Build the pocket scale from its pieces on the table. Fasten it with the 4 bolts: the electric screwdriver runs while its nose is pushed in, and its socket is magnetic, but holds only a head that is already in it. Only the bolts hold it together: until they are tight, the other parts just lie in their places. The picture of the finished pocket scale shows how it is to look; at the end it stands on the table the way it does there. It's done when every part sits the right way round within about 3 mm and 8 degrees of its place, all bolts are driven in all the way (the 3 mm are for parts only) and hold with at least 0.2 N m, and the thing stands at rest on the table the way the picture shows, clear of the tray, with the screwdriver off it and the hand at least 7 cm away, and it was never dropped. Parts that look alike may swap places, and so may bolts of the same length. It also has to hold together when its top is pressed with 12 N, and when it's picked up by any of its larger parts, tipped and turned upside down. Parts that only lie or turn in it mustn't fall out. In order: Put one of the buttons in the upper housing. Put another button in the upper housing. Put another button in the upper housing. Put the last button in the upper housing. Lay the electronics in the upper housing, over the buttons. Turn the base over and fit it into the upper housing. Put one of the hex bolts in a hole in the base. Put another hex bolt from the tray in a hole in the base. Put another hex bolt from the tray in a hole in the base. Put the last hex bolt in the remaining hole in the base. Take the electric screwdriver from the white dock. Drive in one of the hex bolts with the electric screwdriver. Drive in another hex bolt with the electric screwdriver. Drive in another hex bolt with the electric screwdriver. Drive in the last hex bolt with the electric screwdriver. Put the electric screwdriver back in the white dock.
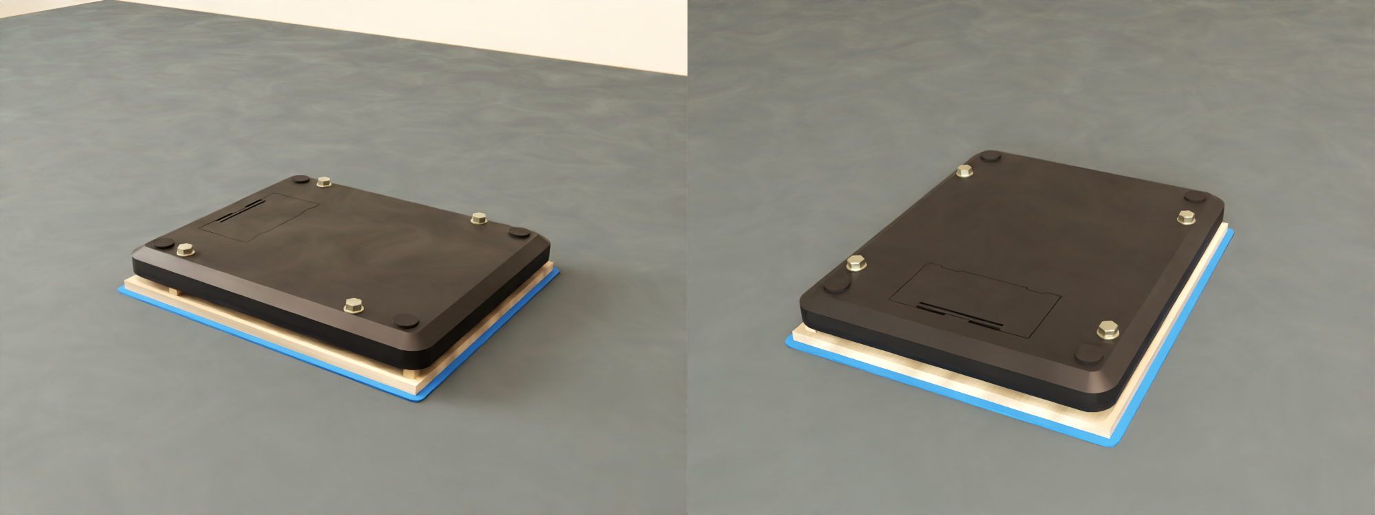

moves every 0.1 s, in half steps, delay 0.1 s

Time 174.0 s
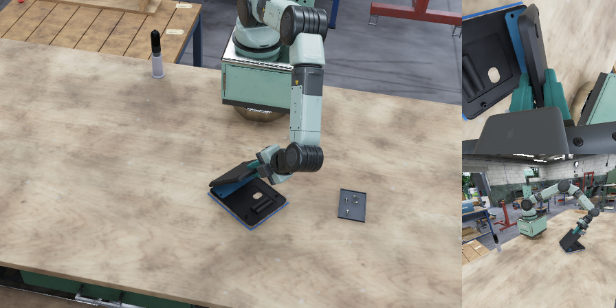C544 R526778526453572551452430553015e553682557

R501492498
hold
hold
hold
R500498500e510502503
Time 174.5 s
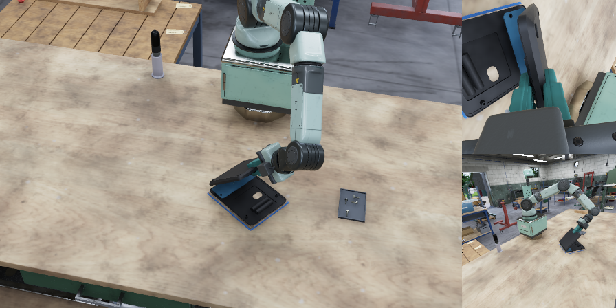C544 R526776526452572551452430553015e553681558

hold
R501502498
R502506497
R502508497
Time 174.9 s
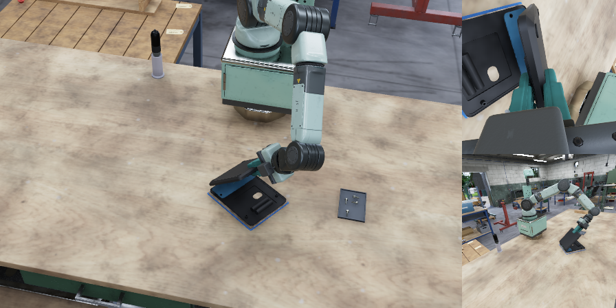C544 R526776526452572551452430553015e555682558

R501510498
R500510500
R500508500
R500506500
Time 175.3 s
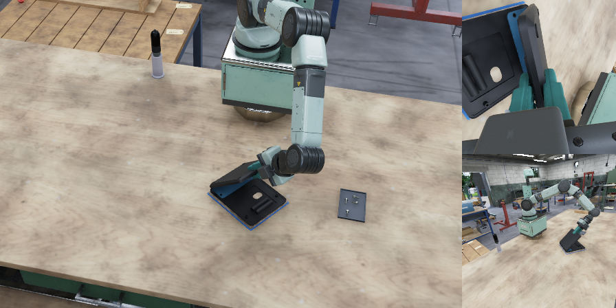C544 R527778525452572551452430553015e555684557

R500506500
R500506500
R500504500
R500504500
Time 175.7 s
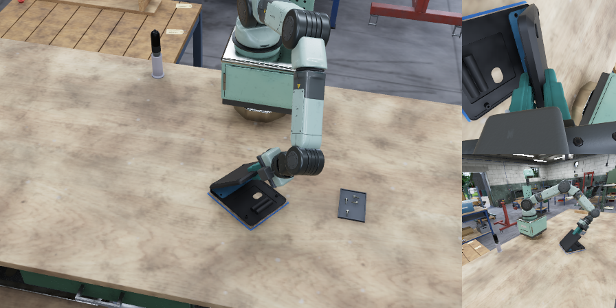C544 R527780525452571551453430553015e555685557

R500504500
R501504498
R500506500
hold
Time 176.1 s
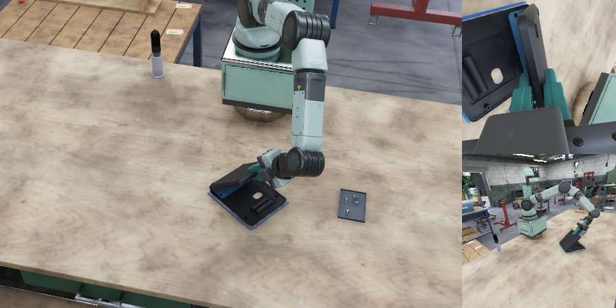C544 R527780525452570552453429552015e555686557

hold
hold
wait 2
Re508496503
hold
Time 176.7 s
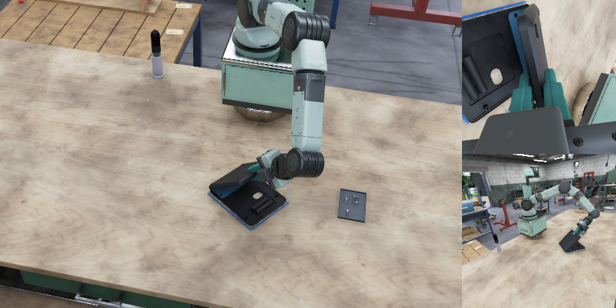C544 R526781526452570552453429552015e555686557

R501502498
R500504500
hold
hold
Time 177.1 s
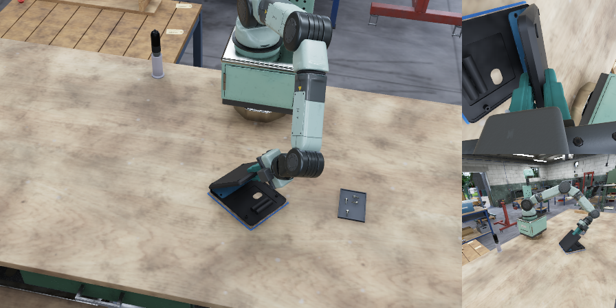C544 R526781526452570552453429552015e556686557

hold
hold
hold
hold
hold
hold
R501500498
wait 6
R500496500
R500492500
R499490502
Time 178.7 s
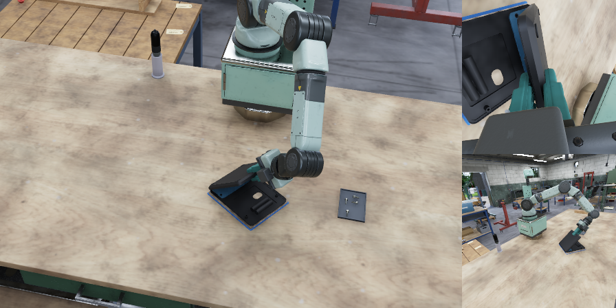C544 R526781526452571552453430553015e556686557

R499488502
R499486502
R500484500
R501484498
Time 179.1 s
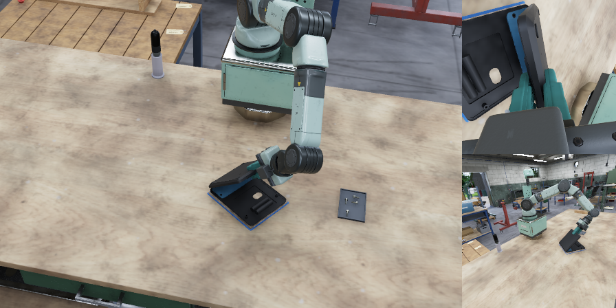C544 R526779526453572551452430554015e556683558

R502484497
hold
hold
hold
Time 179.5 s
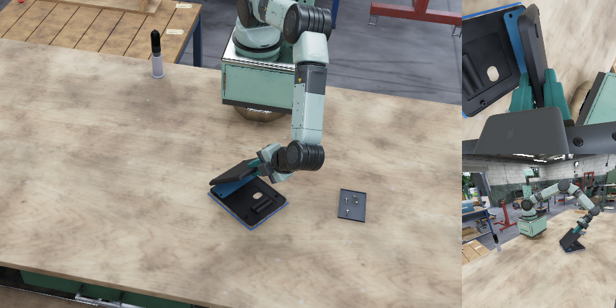C544 R526776526453572551452430553015e556682558

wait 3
R501502498
R504506495
R504508495
R501508498
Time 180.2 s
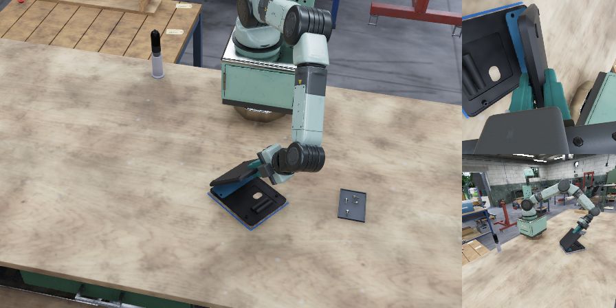C544 R527777525452572551452430553015e556683558

R500510500
R500510500
R500508500
R500506500
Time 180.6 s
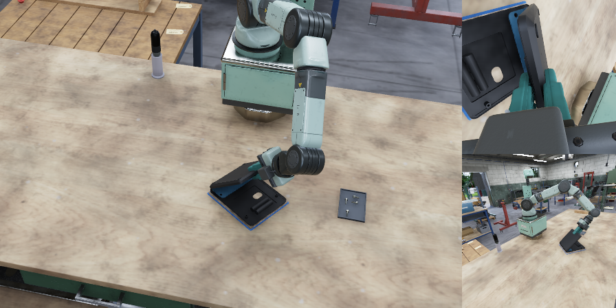C544 R527779525452571551452430553015e556685557

R500504500
R500504500
R500504500
R500504500
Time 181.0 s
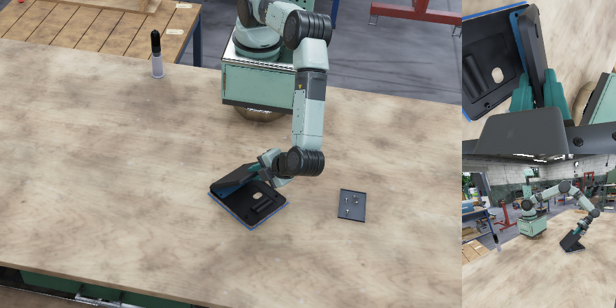C544 R527780525452571552453430553015e556685557

R500504500
hold
R500504500
hold
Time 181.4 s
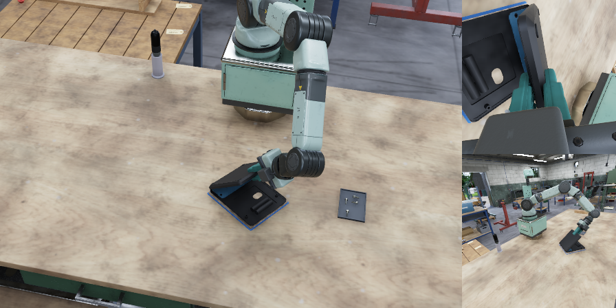C544 R527780525452570552453429553015e556686557

hold
R501504498
hold
Re508496503
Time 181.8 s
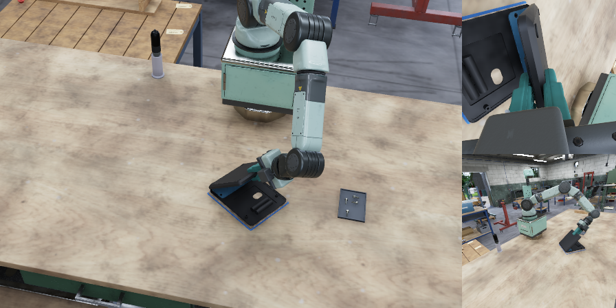C544 R526781525452570552453429552015e556687557

hold
hold
R501502498
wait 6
R500502500
R500504500
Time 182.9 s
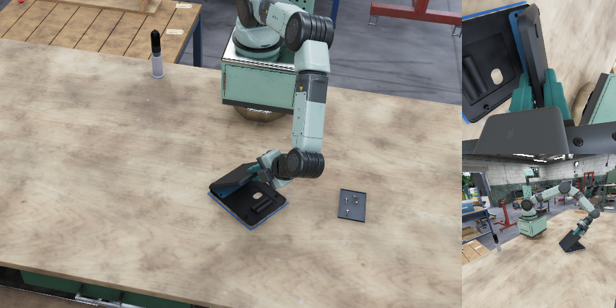C544 R526781526452570552453429552015e557687557

hold
hold
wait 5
R500496500
R500492500
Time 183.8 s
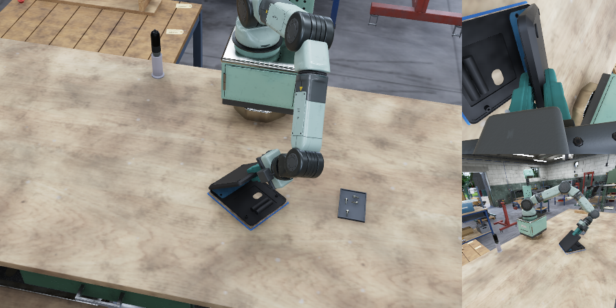C544 R526781526452571552453429553015e557687557

R499488502
R499486502
R499484502
R499484502
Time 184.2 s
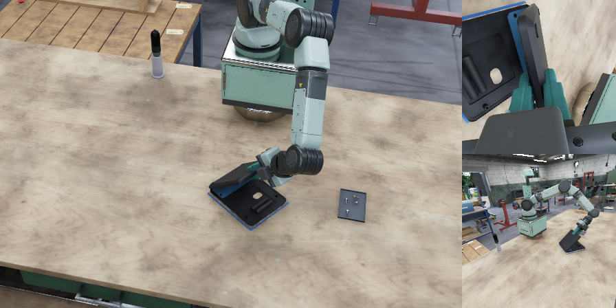C544 R526780526452572551452430553015e557684558

R500484500
R501486498
hold
hold
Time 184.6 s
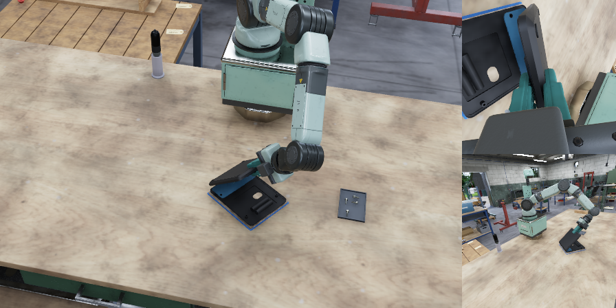C544 R526776526453572551452430553015e557682559

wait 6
R501498498
hold
hold
hold
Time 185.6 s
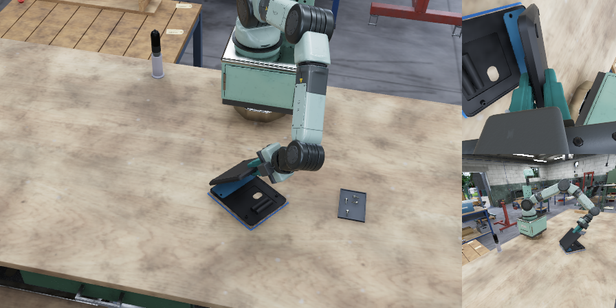C544 R526776526452572551452430553015e557682559

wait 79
R500500500
R500502497501500498500
R500506497
R500508497
R502508497
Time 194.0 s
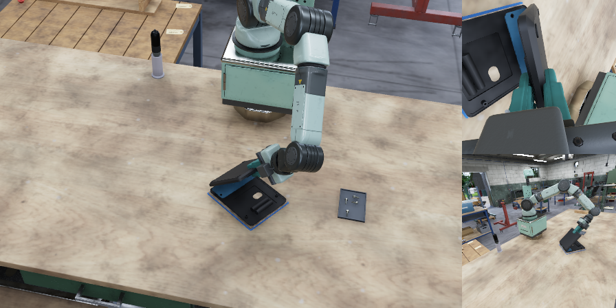C544 R526777525453572552452430553015e556683558

R502508497
R501506498
R500506500
R500504500
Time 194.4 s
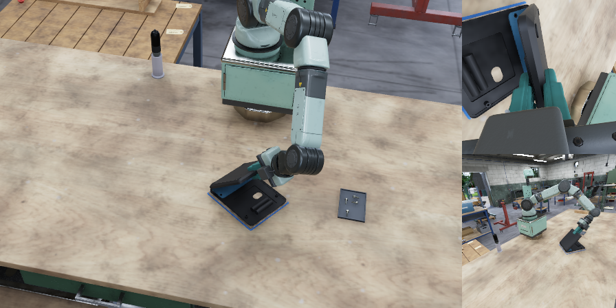C544 R527778525453572551452430553015e556685557

hold
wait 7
R500500500498500499500
hold
hold
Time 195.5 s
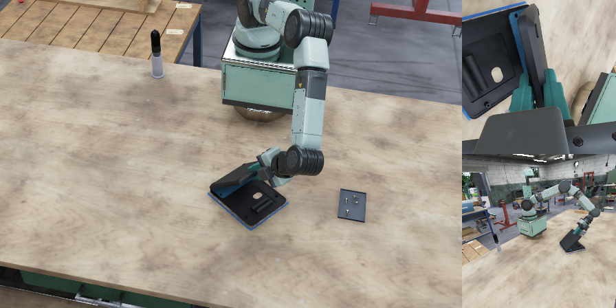C544 R526779525453572552452430553015e556685557

R501504498
hold
hold
hold
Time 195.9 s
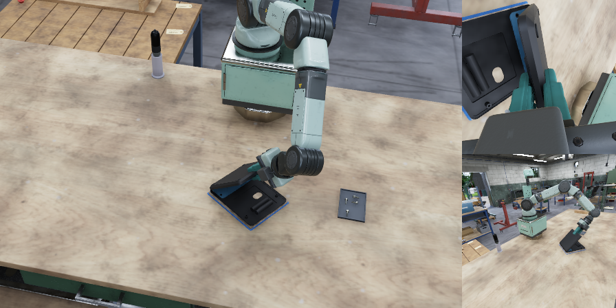C544 R527779525453572551452430553015e556685557

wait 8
R500502500
hold
R500504500
hold
hold
hold
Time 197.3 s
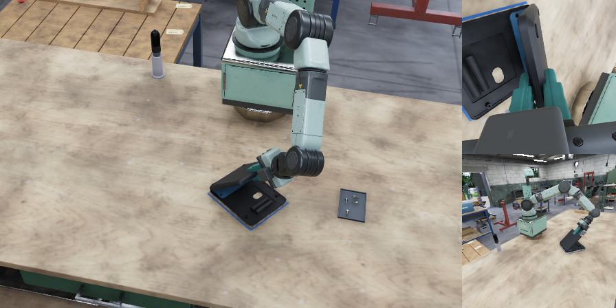C544 R527780525453571552452430553015e557686557

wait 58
R499504502
hold
hold
hold
hold
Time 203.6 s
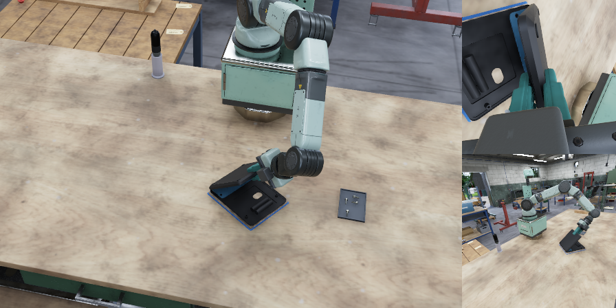C544 R526780525453571552452430553015e557686557

hold
hold
hold
hold
Re508498503
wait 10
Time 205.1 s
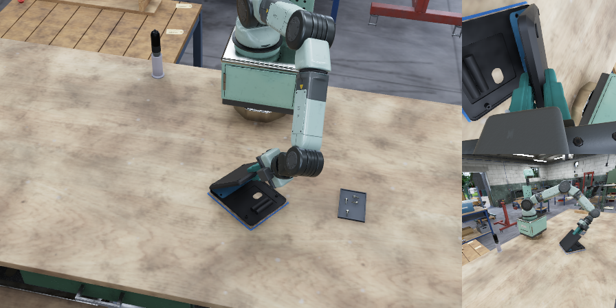C544 R526780525452571552452430553015e558686557

hold
hold
hold
hold
hold
hold
hold
hold
hold
hold
hold
hold
hold
hold
hold
hold
hold
hold
hold
hold
hold
hold
hold
hold
hold
hold
hold
hold
hold
hold
hold
hold
hold
hold
hold
hold
hold
hold
hold
hold
hold
hold
hold
R500502500
hold
hold
hold
hold
hold
hold
hold
hold
hold
hold
hold
hold
R499504502
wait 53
R500504500498500499508
R504508495497500498500
R508512489
R511516486498500499500
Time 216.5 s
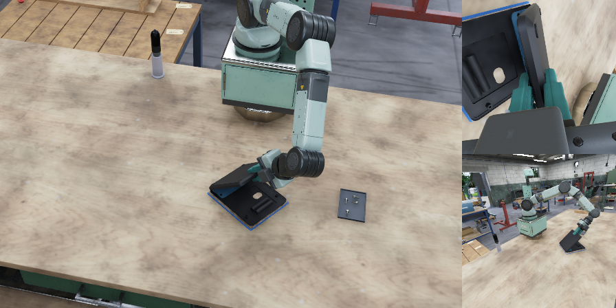C544 R527781525452572551452430553016e558687557

R512518487500500500508
R512520487
R511520488500500500500
R511520488500500500508
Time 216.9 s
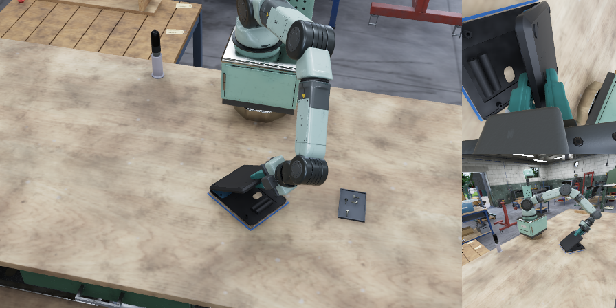C544 R529785522452571552452429552018e558692556

R511522488
R510522487497500498508
R508524489
R508524489498500499508
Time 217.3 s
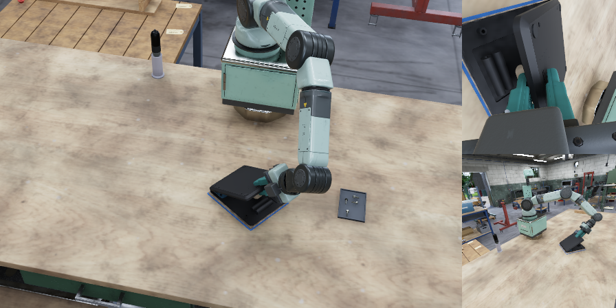C544 R532789520452570552453429552021e559698554

R507524490
R506522492
R505520494497498498515
R502514497497498498513
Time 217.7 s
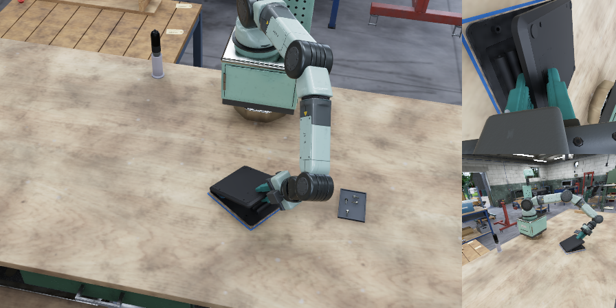C544 R533794518452570552453429552029e559705553

hold
hold
R501500498498500499500
R506502492495500496500
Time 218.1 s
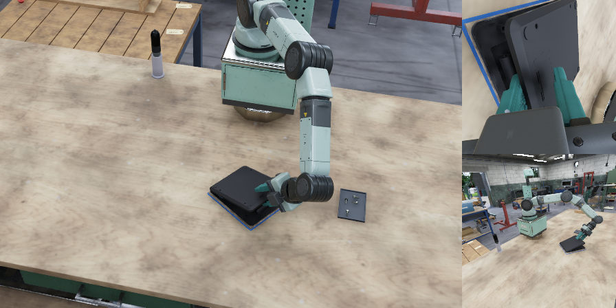C544 R533795517452571551452430552035e559705553

R510508487492500491500
R511516488490500490500
R509524492492500491500
R506526492492500494500
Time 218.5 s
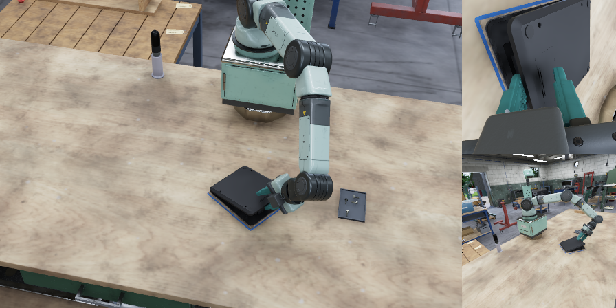C544 R535797515456576547448436556035e558704553

R504524495495500496500
R504518498
R501512498498500499500
R501506498
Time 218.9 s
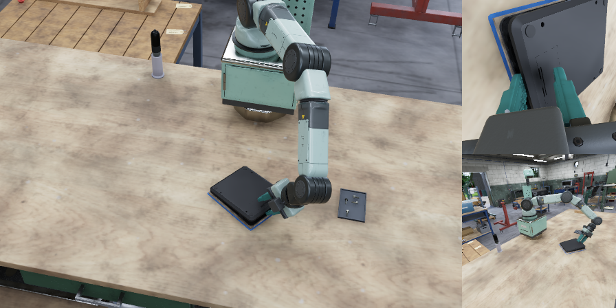C544 R536802514458579545447438558035e558706553

R501504498
R502506497
R502506497
R504504495
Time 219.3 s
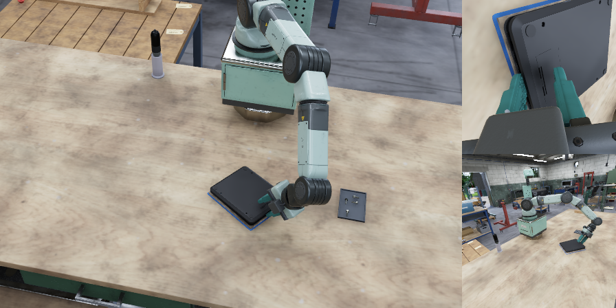C544 R537803514458579545446439558035e557707553

R505502496498500499500
R506500495495500496500
R509496492495500494500
R507488490490500490500
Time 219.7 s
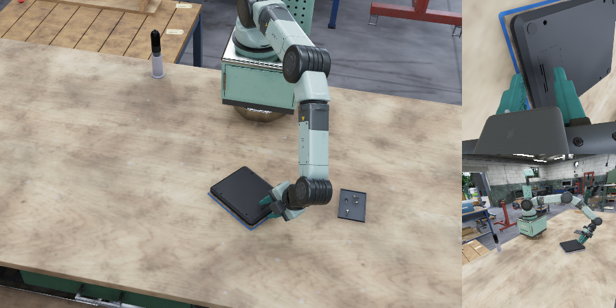C544 R538803513460581543445441559035e558707553

R507480490485500486500
R507474490484500485500
R506476492484500485500
R502486497
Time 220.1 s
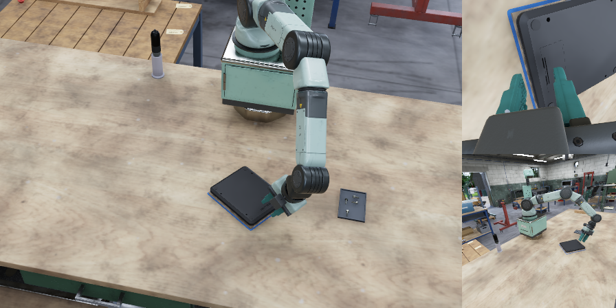C544 R539800511467587535441451564035e556698554

R501494498
hold
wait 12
R499500502
R494500508498500499500
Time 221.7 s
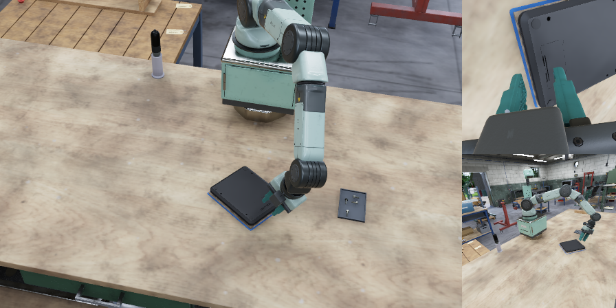C544 R540798510470590532439456566035e555693554

R485500519497500498500
R471502535495500496500
R457502550493500492500
R448500559492502491500
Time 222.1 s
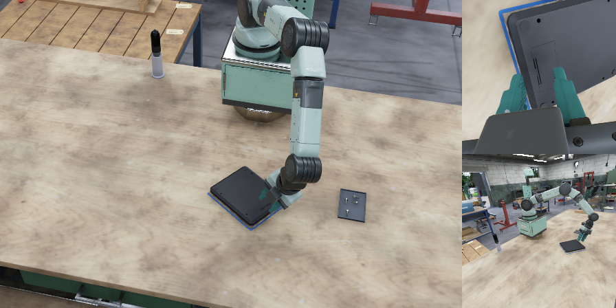C544 R538798513471591530438458567035e554688556

R447500560492502494500
R450502560492500494500
R455502553493500492500
R467504540
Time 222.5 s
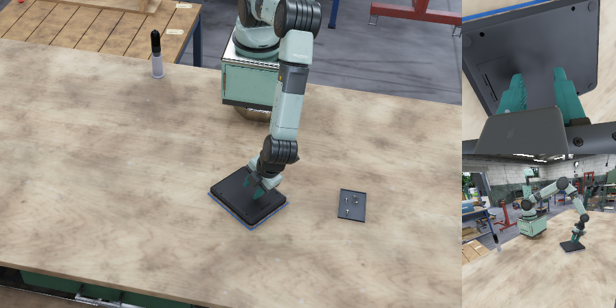C544 R526799527477594524436466569035e548677559

R478508526498500499500
R485512516
R489514512
R495512506
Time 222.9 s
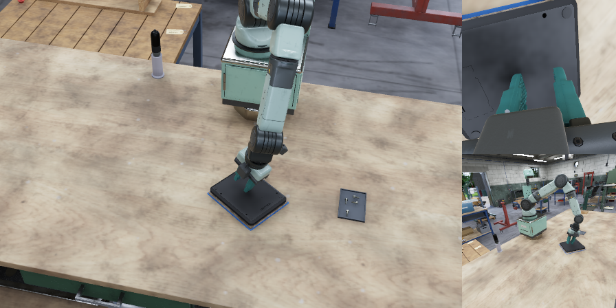C544 R520800533479595522436469570035e544674559

R499508502
hold
R500504497
R498504496
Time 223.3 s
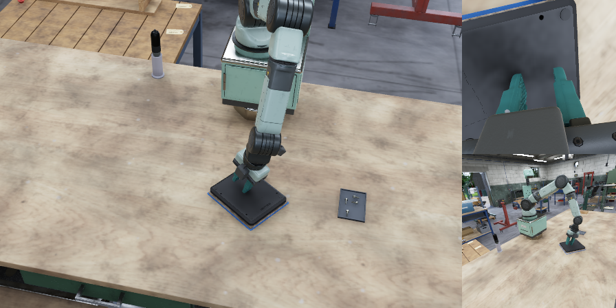C544 R519802534479595522436469570035e544675559

R495504496498500499500
R497504498
R498504499
R502504501
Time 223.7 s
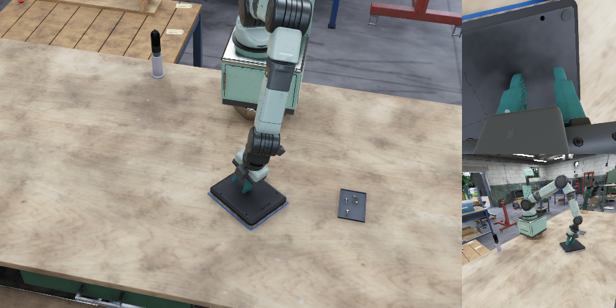C544 R519802534480595522435470570034e543675559

R505502504
hold
R504504501
R504504498
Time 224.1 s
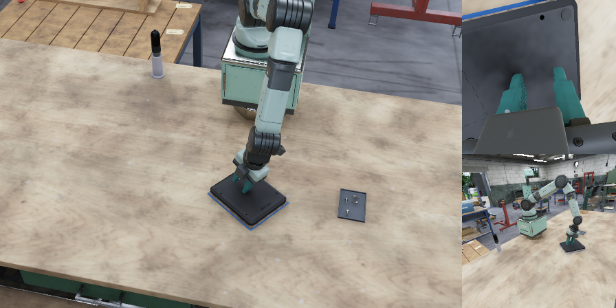C544 R519802534479595522436470570034e544675559

R502502497
R502502497
hold
R502504497
